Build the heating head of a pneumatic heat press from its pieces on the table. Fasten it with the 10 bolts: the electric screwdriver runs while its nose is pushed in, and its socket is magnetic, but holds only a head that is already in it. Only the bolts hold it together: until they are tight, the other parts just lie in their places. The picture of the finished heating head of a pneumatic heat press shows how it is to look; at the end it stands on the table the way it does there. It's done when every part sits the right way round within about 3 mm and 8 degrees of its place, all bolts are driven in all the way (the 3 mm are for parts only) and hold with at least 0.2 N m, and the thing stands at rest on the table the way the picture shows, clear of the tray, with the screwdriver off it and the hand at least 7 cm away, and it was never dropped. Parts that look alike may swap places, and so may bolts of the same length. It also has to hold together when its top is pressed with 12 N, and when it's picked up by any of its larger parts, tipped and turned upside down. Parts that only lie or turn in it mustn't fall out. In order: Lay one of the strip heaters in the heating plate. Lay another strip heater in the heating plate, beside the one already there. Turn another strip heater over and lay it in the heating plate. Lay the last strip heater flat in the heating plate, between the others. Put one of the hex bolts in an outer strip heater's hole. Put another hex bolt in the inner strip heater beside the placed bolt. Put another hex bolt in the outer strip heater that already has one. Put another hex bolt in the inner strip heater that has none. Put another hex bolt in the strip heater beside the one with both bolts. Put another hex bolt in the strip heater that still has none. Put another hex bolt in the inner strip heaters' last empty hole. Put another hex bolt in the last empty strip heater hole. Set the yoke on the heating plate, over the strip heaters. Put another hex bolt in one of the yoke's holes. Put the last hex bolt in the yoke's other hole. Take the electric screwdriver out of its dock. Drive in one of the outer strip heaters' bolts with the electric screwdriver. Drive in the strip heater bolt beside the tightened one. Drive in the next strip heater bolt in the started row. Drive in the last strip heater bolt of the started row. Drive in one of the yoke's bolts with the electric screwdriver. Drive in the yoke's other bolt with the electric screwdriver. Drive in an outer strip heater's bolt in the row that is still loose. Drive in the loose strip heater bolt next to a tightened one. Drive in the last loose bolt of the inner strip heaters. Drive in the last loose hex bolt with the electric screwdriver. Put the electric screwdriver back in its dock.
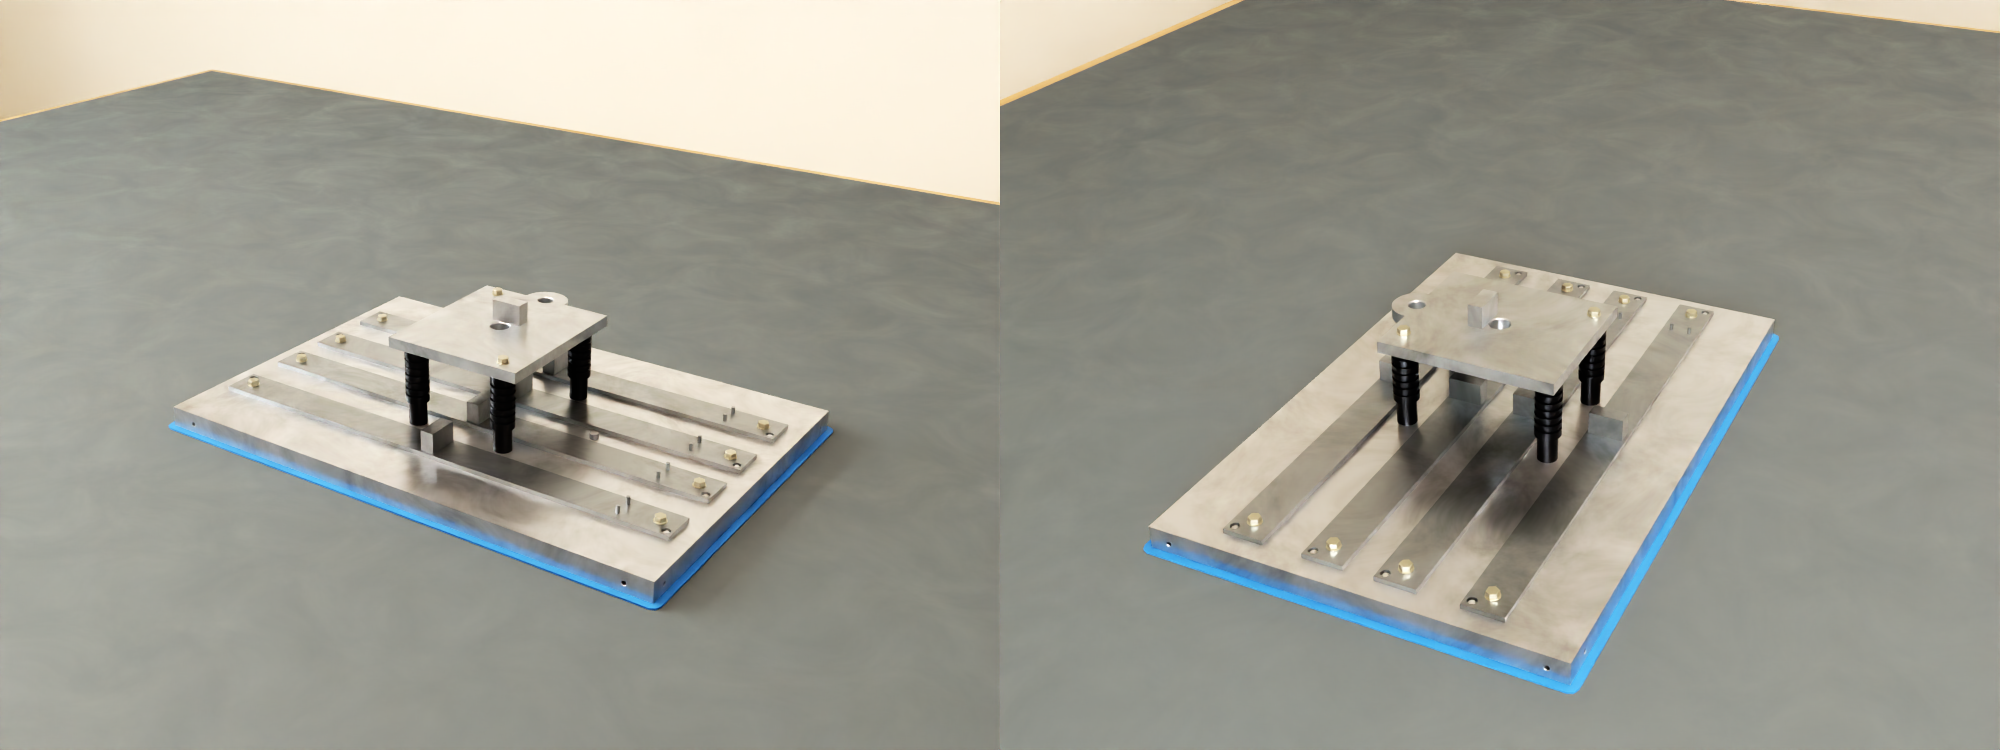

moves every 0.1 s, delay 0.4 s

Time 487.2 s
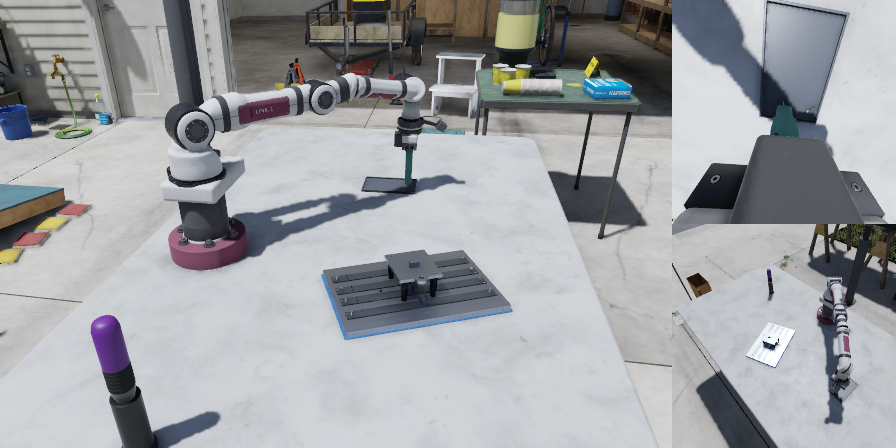C528 R546643590497600501515500599000

R500503500
R499502500500506500500
R499501500500513500500
R499501501500518500500
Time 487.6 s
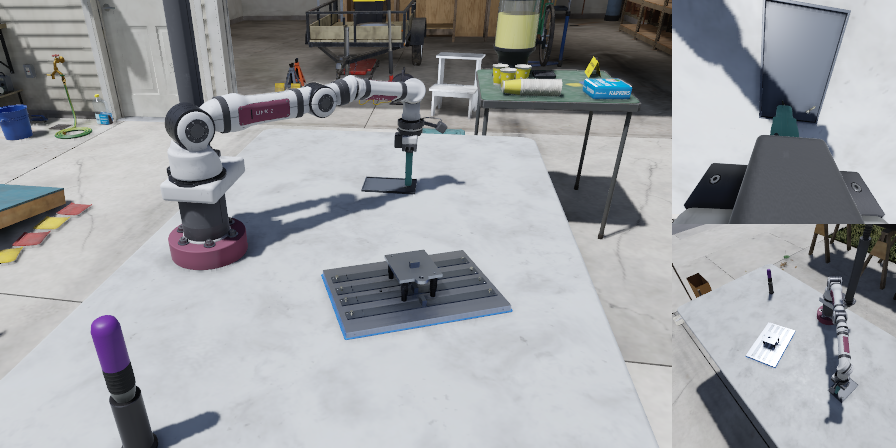C528 R546644590497600501515500599000

R499501501500519500500
R499501501500519500500
R499501500500518500500
R499501500500518500500
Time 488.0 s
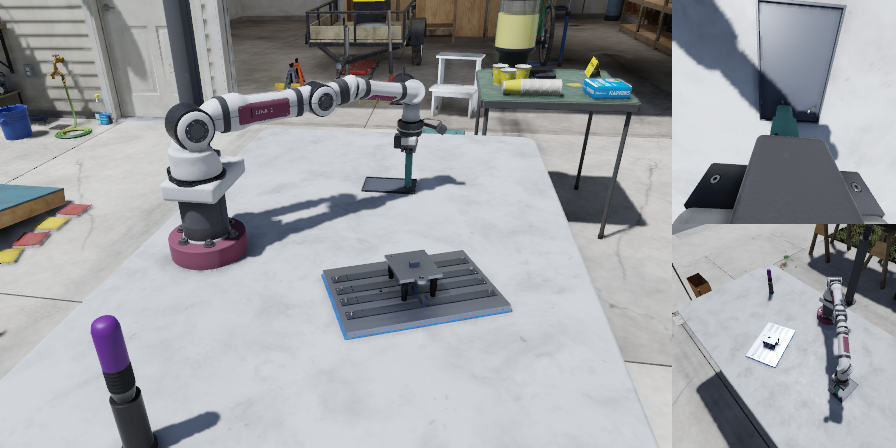C528 R546644590497600501521500598000

R499501500500519500500
R499501500500519500500
R499501501500519500500
R499501501500518500500
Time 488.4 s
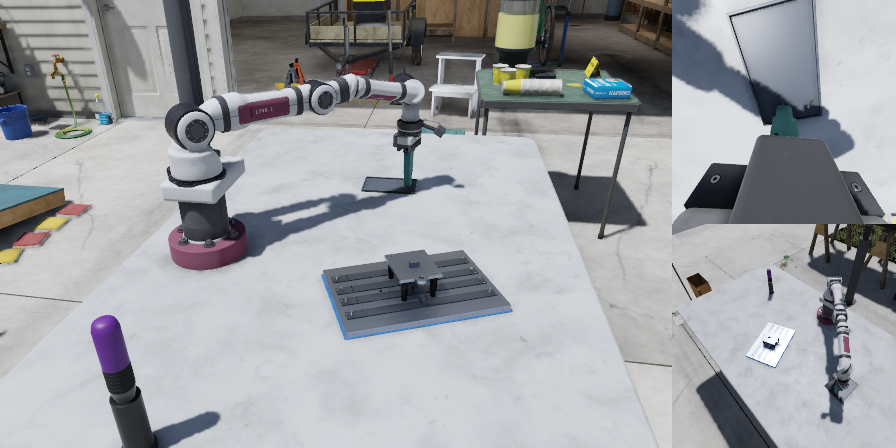C528 R546644591497600502549500587000

R499501501500518500500
R498501501500519500500
R498501501500519500500
R498501501500518500500
